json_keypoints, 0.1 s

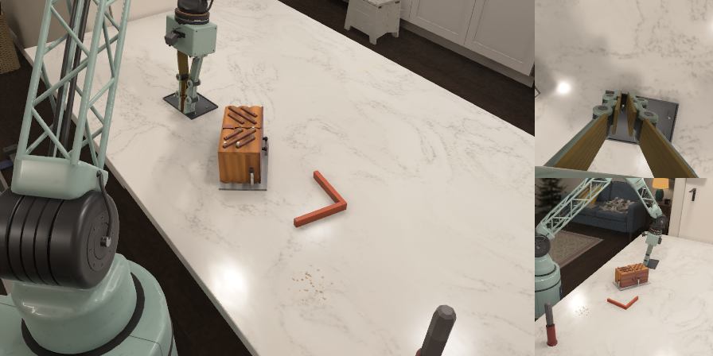R 764 124 32, -16 10 -98, 50 86 1, 11. Base. Camera -384 -426 822, 73 20 -65, 26 -97 0
{"arm": {"points": [783.2, 112.0, 149.4, 755.7, 110.5, 31.6, 771.6, 137.6, 31.8]}, "base": [0.0, 0.0, 0.000]}

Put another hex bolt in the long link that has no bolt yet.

{"arm": {"points": [783.2, 112.0, 146.0, 755.8, 110.5, 28.1, 771.7, 137.7, 28.3]}, "base": [-0.1, -0.1, 0.000]}
